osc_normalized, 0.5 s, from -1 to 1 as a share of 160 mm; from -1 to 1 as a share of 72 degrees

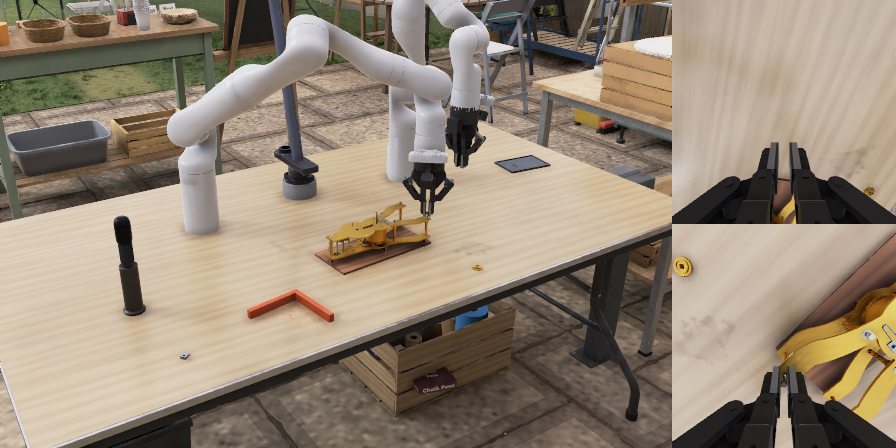R 454 115 107, 2 -1 -100, -66 -75 -1, 6. L 365 293 170, 0 -1 -100, 97 26 0, 10. Camera 1775 -952 876, -77 47 -44, 52 85 -1

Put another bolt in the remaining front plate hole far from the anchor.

[0.000, -0.012, -0.006, 0.000, 0.000, 0.000, 1.00, 0.000, 0.000, 0.000, 0.000, 0.000, 0.000, 0.77]
